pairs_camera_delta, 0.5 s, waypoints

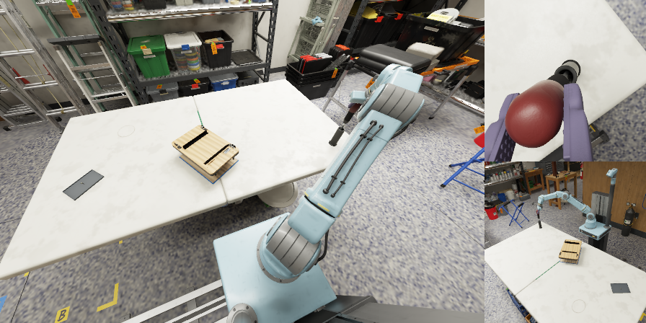R 563 -265 778, 7 19 98, 99 14 -10, 34. Base. Camera 698, 0 -62 -78

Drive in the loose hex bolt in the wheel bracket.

position x=-1 y=-57 z=-69 rotation rx=+0.1 ry=+0.1 rz=+0.1 grip=-9
